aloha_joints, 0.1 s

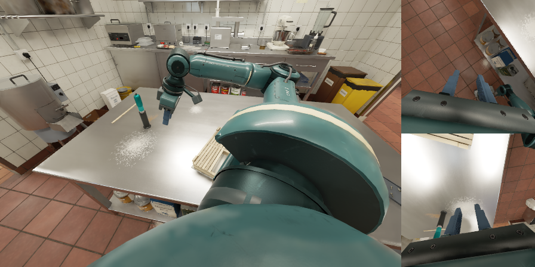R joints 87 84 -76 121 91 -82 10, 412 -347 253, 30 13 -95, -45 89 -2, 30. L joints 120 75 -109 120 94 -72 20, 446 295 282, 38 -18 -91, -42 -91 0, 40. Torso joints 379. Base. Head -56 42. Camera 75 -69 553, 41 -62 -67, -83 -55 0
[2.098, 1.314, -1.896, 2.088, 1.633, -1.256, 0.346, 0.37, 1.526, 1.467, -1.326, 2.104, 1.589, -1.423, 0.174, 0.27, 0.379, 0.000, 0.000, 0.000, -0.986, 0.735]

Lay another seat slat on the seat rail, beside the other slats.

[2.098, 1.315, -1.896, 2.089, 1.633, -1.256, 0.346, 0.37, 1.480, 1.560, -1.347, 2.098, 1.584, -1.445, 0.046, 0.27, 0.379, 0.000, 0.000, 0.000, -0.985, 0.735]
